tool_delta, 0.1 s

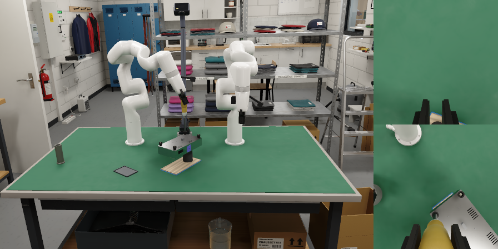R -32 449 1776, 36 93 7, 24 -2 -97, 35. L 272 528 1640, 0 100 0, -26 0 -97, 14. Camera 797, -1 32 95, 100 3 0

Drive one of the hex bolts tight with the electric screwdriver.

R500500500500500500465 L500500500
